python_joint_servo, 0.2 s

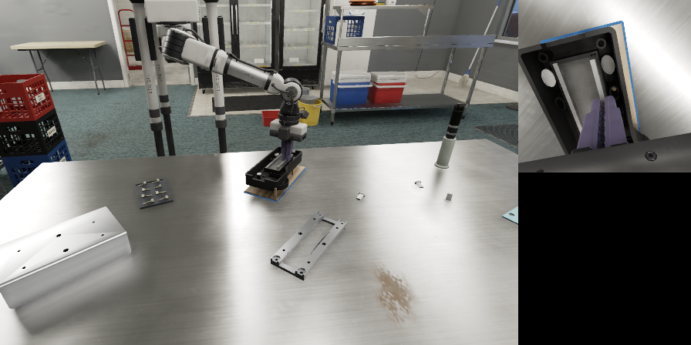R joints -4 99 -113 79 102 -71 114, 700 375 70, 3 -4 -100, 57 82 -1, 4. Torso joints 648. Base. Camera 1630 177 520, -88 10 -47, 12 99 -1
arm.servo_j([-0.066, 1.730, -1.972, 1.387, 1.775, -1.245, 1.997])
arm.gripper.move(0.004)
torso.move(0.648)
base.move(0.000, 0.000, 0.000)

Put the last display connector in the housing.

arm.servo_j([-0.071, 1.726, -1.973, 1.380, 1.774, -1.245, 1.995])
arm.gripper.move(0.000)
